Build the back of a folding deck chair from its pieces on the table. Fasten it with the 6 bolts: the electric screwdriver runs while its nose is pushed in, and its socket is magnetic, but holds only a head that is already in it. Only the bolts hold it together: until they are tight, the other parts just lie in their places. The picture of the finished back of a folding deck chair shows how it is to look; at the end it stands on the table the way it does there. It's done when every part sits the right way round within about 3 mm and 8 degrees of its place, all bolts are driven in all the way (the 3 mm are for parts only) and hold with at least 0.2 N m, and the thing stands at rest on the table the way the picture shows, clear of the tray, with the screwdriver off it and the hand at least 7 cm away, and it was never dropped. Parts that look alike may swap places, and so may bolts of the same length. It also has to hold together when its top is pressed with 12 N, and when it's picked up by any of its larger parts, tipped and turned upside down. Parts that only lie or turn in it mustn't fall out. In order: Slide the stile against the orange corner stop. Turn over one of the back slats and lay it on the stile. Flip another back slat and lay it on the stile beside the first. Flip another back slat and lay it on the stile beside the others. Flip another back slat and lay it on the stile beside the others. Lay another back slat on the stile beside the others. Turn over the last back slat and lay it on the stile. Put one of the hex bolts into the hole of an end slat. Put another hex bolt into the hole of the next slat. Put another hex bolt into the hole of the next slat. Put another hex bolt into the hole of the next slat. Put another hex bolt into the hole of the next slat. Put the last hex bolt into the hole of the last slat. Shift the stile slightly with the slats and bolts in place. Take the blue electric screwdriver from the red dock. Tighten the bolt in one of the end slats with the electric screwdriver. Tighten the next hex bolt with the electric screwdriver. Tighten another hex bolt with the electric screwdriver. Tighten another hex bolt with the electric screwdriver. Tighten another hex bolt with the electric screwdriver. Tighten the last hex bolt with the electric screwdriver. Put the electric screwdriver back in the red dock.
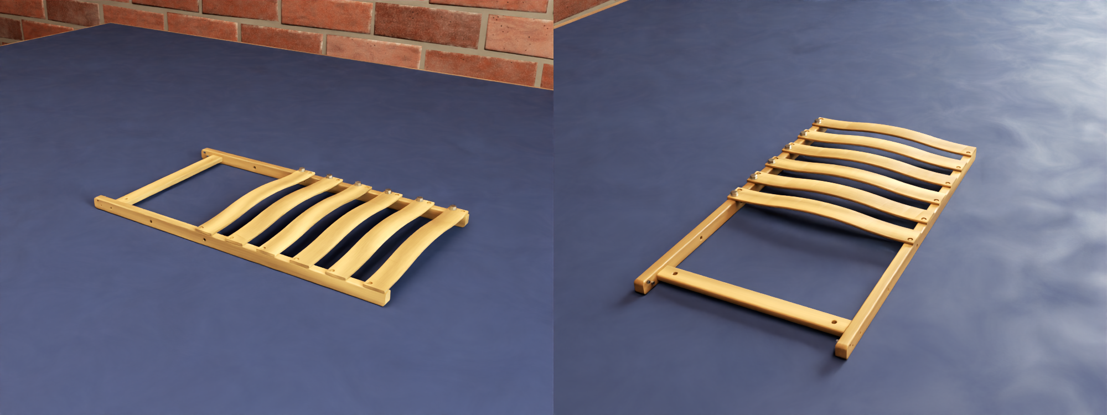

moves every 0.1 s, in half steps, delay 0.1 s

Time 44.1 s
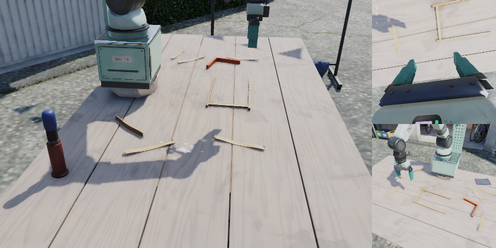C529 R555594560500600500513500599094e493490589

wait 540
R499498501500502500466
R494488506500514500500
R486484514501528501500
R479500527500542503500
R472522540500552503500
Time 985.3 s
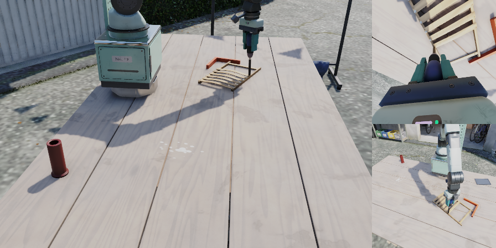C529 R568627645503600498435503576034e514509625

hold
hold
hold
R497508500
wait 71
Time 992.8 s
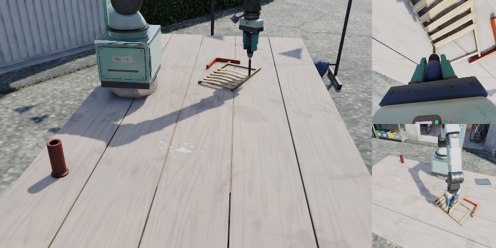C529 R568627645503600498435503576034e515509625

hold
hold
R494506506494500497500
R489504514486500492500
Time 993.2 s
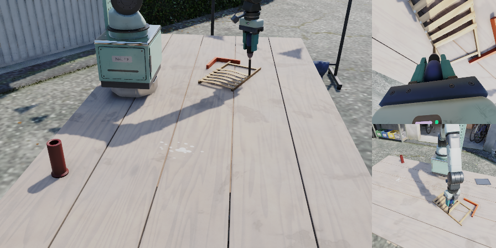C529 R568627645503600498435503576034e515509625

R483506523479500487500
R479508527474500483500
R475512531472500480500
R473514533469500480500
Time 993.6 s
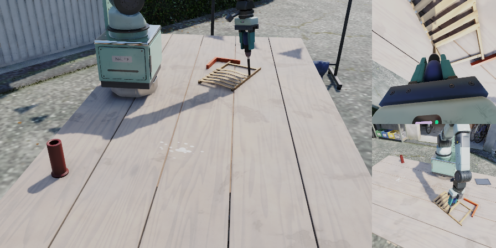C529 R566627649513598484436520574034e509507640

R476518530470500482500e454532606
R477520528472500483500
R482518521479500487500
R483514517484500490500
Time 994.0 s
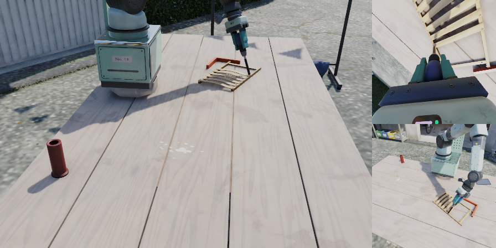C529 R561629655527588462441546566034e497513663

R489506511
R490496507
R490484499504506504500
R486474486506512503500
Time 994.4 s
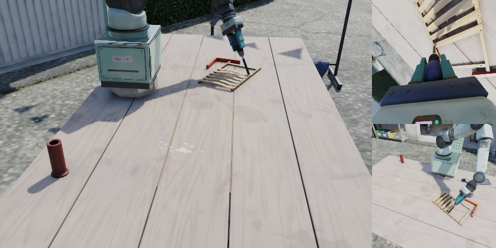C529 R559630658532584456444554563034e492516671

R473470459508520503500
R460472432513526504500
R453474417513530507500
R452474407513532507500
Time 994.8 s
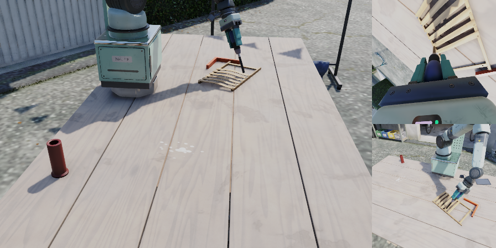C529 R553625650524588458451548573034e492508663

R450476400511532506500
R447476397509532506500
R446478398509534506500
R444480403509534506500
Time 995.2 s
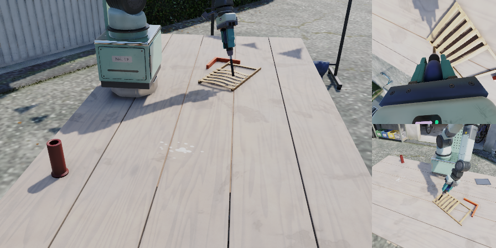C529 R543620629511592462468539586034e492497649

R439482406509534506500
R435482407506534506500
R435484407504534504500
R436486408504532504500
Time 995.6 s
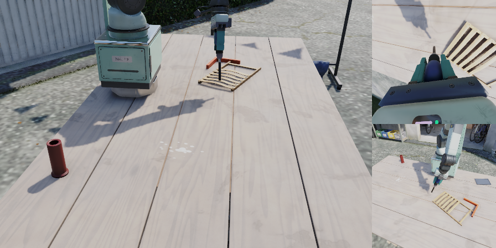C529 R530616609498594467489533594034e491490635

R435484404503534503500
R439482406503534503500
R437482404501534501500
R435486401501534501500
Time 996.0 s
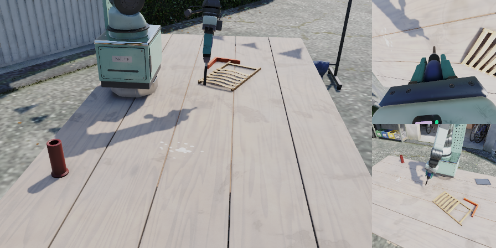C529 R517613589489595471511530595034e488486623

R436488408500532503500
R435488413499532501500
R433488414500532500500
R433488414499532499500
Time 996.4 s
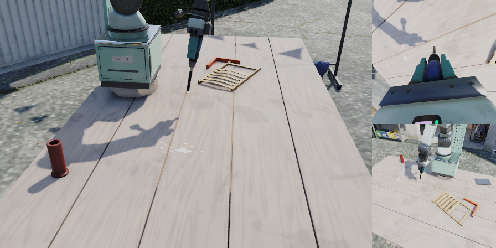C529 R503611569481595476534530589034e486483611

R430488414499532499500
R429488418497532500500
R428488417499534499500
R428488417497532497500
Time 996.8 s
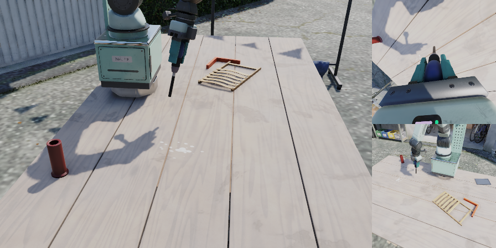C529 R488609552477595480554529579034e483482600

R426488413497532497500
R427488411497532497500
R428486414496532496500
R426484418496530496500
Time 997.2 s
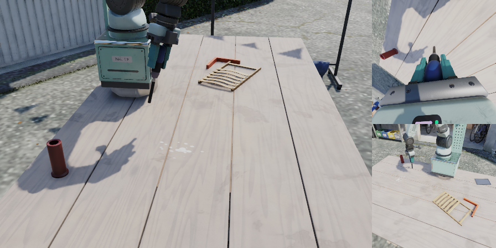C529 R473606534475596485572529563034e479483588

R426486418497530494500
R428488420499532493500
R425492420499532493500
R422494420499532493500
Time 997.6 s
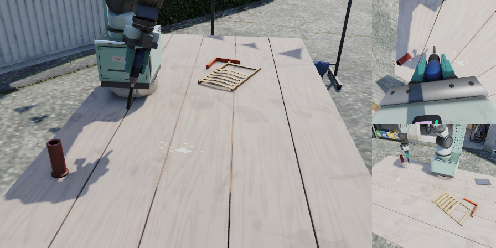C529 R458604516477597489586526545034e474485576

R425494420497530492500
R423490418497530492500
R420486415499530490500
R425486417499530490500
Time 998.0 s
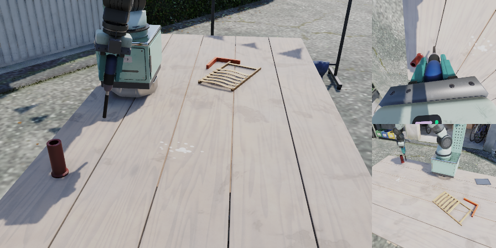C529 R441602499480598493595521523034e467490562

R422488417500532489500
R423494421500530489500
R426494424501530487500
R428492423503532486500
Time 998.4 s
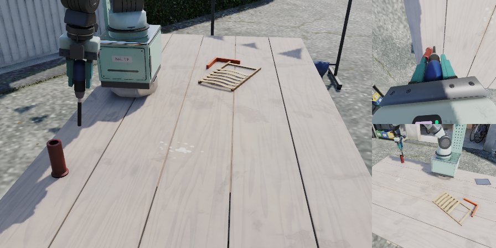C529 R425600482487599497599513502034e457498548

R433502431504530484500
R443518444504526484500
R463544463503518489500
R487566482500508494500
